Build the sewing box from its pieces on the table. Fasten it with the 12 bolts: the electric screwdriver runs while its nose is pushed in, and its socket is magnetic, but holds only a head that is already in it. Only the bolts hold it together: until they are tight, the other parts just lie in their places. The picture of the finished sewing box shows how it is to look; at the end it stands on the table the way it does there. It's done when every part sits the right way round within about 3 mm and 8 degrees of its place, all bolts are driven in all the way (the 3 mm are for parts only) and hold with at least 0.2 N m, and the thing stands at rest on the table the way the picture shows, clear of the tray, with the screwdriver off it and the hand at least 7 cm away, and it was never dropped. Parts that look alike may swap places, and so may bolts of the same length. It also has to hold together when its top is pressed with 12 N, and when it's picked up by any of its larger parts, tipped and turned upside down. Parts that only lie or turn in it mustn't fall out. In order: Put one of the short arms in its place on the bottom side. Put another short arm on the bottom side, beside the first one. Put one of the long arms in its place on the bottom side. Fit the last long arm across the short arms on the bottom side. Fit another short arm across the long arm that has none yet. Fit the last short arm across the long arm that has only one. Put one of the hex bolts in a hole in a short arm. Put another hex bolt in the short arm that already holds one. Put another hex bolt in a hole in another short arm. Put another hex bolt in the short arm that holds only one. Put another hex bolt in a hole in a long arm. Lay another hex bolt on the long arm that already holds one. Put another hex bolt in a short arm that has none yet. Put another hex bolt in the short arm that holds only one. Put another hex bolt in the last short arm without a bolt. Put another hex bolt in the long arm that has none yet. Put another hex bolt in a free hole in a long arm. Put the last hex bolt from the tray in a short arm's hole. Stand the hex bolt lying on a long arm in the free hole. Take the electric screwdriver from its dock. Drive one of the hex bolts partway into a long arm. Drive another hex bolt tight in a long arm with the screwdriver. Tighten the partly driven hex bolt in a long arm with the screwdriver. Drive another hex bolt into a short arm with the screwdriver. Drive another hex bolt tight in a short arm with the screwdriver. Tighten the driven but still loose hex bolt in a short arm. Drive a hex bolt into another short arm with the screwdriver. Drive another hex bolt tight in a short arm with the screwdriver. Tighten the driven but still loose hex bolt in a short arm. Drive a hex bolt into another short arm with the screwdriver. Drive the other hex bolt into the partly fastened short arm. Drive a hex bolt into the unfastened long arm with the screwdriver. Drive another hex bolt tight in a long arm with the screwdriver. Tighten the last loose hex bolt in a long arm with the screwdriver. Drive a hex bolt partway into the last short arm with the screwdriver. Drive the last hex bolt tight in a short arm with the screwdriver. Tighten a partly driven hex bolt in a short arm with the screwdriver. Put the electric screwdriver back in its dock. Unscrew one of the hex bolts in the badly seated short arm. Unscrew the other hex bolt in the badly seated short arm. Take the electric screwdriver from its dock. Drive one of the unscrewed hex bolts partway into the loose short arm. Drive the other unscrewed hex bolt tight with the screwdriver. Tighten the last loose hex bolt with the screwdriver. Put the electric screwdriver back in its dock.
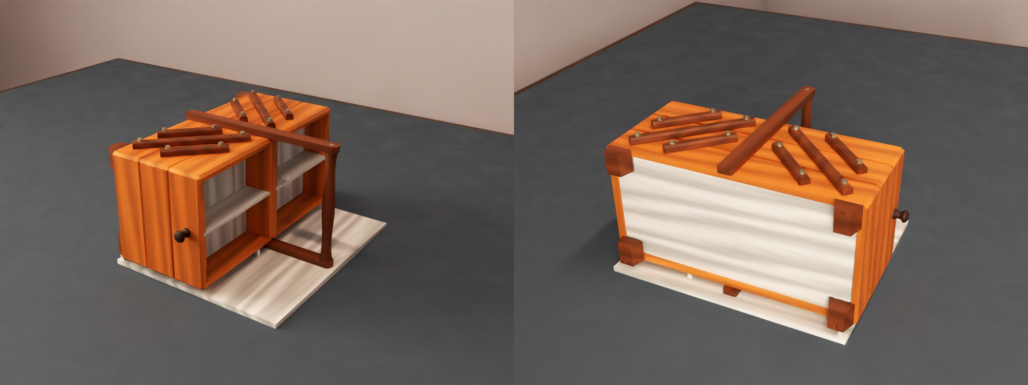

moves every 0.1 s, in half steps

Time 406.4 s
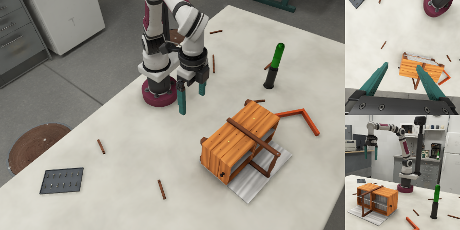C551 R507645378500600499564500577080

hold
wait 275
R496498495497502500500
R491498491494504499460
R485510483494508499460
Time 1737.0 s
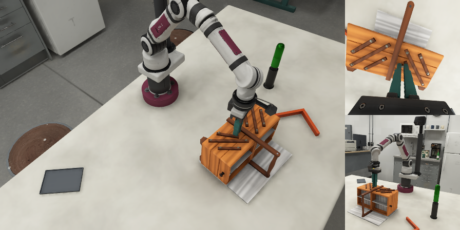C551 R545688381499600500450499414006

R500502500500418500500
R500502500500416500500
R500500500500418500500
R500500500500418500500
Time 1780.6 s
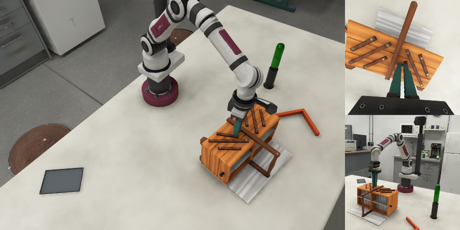C551 R545689381498600500454499411006

R501502502502418499500
R500502500502416499500
R501502502500416500500
R501502502500418500500
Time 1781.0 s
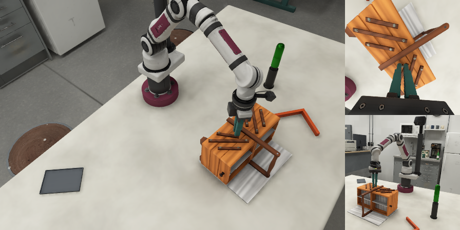C551 R545689381498600498514499401006

R501502502502418499500
R501502502503416500500
R501502502501416502500
R501500502500418500500
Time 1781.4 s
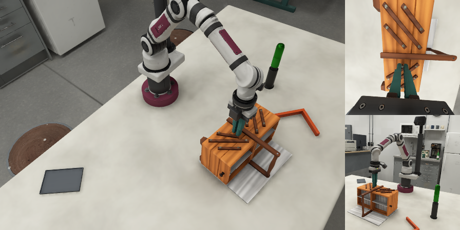C551 R545689381499600498569500428006

R501500502502418499500
R500502503502416499500
R500502503500418500500
R501502502501418502500
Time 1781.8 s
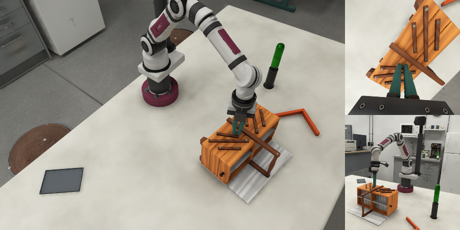C551 R545689382500600497598499481006

R501502502501416502500
R501502502500416500500
R501502502502418499500
R500502500503418500500
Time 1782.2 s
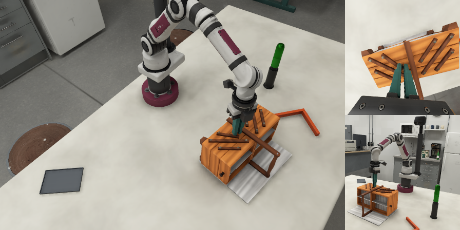C551 R545689382501600498591500542006

R500502500500418500500
R500502500500416500500
R500502500500416500500
R497502500500418500500
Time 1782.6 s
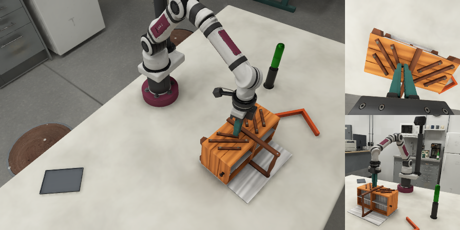C551 R544689382501600499549500587006

R497502500500418500500
R497502500498418501500
R497502500498416501500
R497502500498416501500
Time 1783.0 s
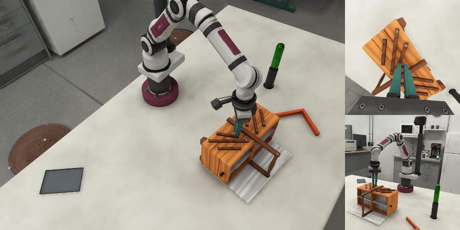C551 R544689381502600500490500599006

R497502500500418503500
R497502500500418503500
R497502500500416500500
R497502500500416500500
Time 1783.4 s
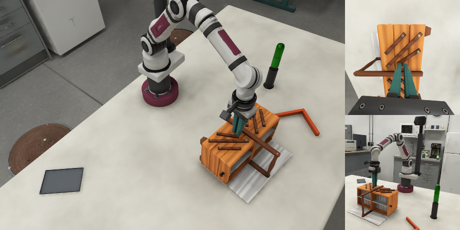C551 R544689381501600501440500580006

R497502500498418501500
R498502501498418501500
R498502501501416502500
R497502500501416502500
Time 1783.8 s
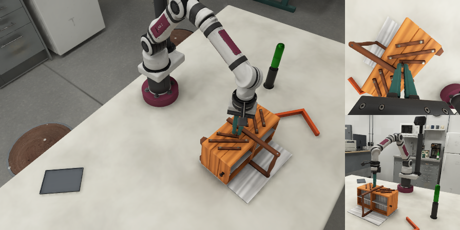C551 R544689381500600501403500522006

R500502500500438500500
R500502500500472500500
hold
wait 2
R500502500500500500514
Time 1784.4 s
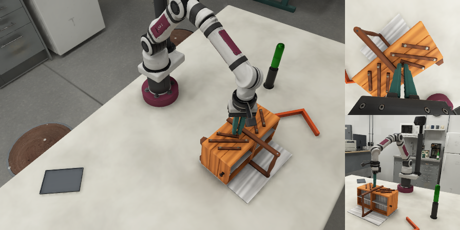C551 R544689381500600501400500502006

R500502500500500500506
R500502500500502500500
hold
hold
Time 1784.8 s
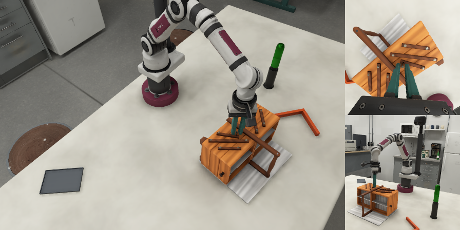C551 R544689381500600501400500502012

hold
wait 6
R500500500500524500500
R498502501500558500500
R500502500500578500500
